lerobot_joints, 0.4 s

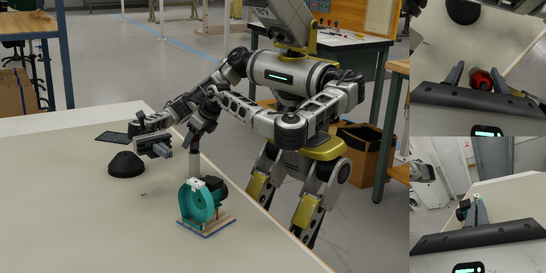R joints 42 31 -39 78 131 -55 99, 538 -48 172, 18 98 0, 98 -18 0, 3. L joints 78 6 -83 104 68 -72 23, 359 -149 130, 13 -46 -88, -96 -27 0, 60. Torso joints 342. Base. Camera 1278 920 724, -62 -68 -38, -74 67 1
{"right_j1.pos": 41.6, "right_j2.pos": 30.5, "right_j3.pos": -39.2, "right_j4.pos": 77.6, "right_j5.pos": 131.0, "right_j6.pos": -54.8, "right_j7.pos": 98.9, "right_grip.pos": 2, "left_j1.pos": 77.6, "left_j2.pos": 5.9, "left_j3.pos": -82.8, "left_j4.pos": 103.5, "left_j5.pos": 68.2, "left_j6.pos": -71.9, "left_j7.pos": 23.0, "left_grip.pos": 55, "t1.pos": 342.1, "forward.pos": 0.0, "left.pos": 0.0, "turn_left.pos": 0.0}

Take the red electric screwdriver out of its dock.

{"right_j1.pos": 41.6, "right_j2.pos": 30.5, "right_j3.pos": -39.2, "right_j4.pos": 77.6, "right_j5.pos": 130.9, "right_j6.pos": -54.8, "right_j7.pos": 98.9, "right_grip.pos": 5, "left_j1.pos": 77.6, "left_j2.pos": 5.9, "left_j3.pos": -82.7, "left_j4.pos": 103.6, "left_j5.pos": 68.3, "left_j6.pos": -72.0, "left_j7.pos": 23.0, "left_grip.pos": 0, "t1.pos": 342.1, "forward.pos": -0.2, "left.pos": 0.0, "turn_left.pos": 0.0}
